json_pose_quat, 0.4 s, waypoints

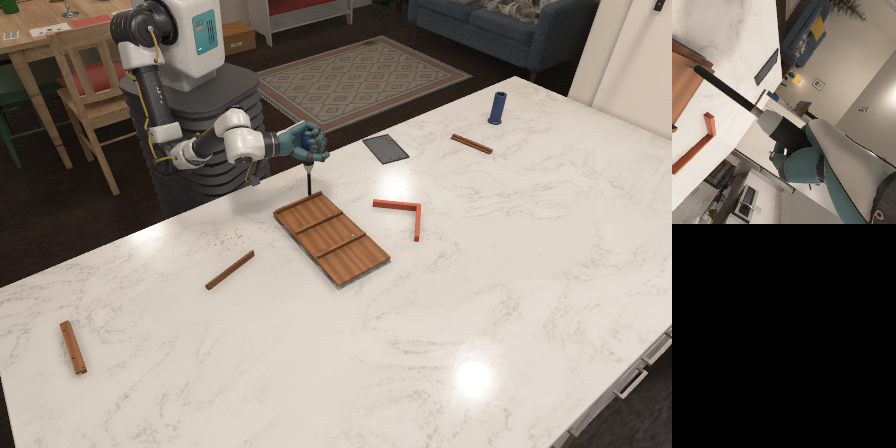R 590 -121 188, 96 26 -11, -27 96 -7, 0, tips 35 62 104, 20 35 71, 5 34 70, -9 31 66, -24 37 54. Base. Camera 1131 -943 832, -40 62 -67, 85 53 -1
{"arm": {"position": [0.590, -0.121, 0.188], "rotation": [0.664, -0.123, 0.735, 0.065], "gripper": 0.000, "thumb": [0.035, 0.062, 0.104], "index": [0.020, 0.035, 0.071], "middle": [0.005, 0.034, 0.070], "ring": [-0.009, 0.031, 0.066], "little": [-0.024, 0.037, 0.054]}, "base": [0.000, 0.000, 0.000]}

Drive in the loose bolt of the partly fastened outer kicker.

{"arm": {"position": [0.590, -0.121, 0.185], "rotation": [0.668, -0.123, 0.731, 0.065], "thumb": [0.035, 0.065, 0.103], "index": [0.022, 0.044, 0.057], "middle": [0.005, 0.043, 0.058], "ring": [-0.010, 0.041, 0.053], "little": [-0.020, 0.037, 0.055]}}
